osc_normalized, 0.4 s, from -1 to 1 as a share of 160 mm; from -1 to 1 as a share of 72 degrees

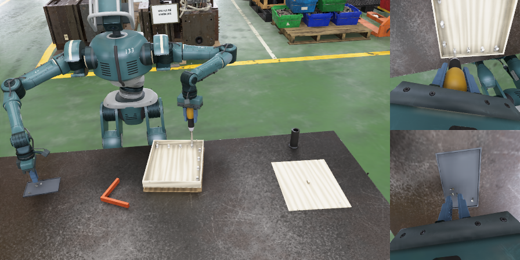R 495 -388 45, 0 0 -100, 97 24 0, 14. L 316 327 184, 2 -1 -100, -41 -91 0, 36. Base. Camera 1708 281 1035, -84 4 -55, 7 100 -4

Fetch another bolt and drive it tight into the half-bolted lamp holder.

[0.000, 0.000, 0.000, 0.000, 0.000, 0.000, 0.74, -0.002, 0.008, -0.002, 0.000, 0.000, 0.000, 1.00, 0.000, 0.000, 0.000]
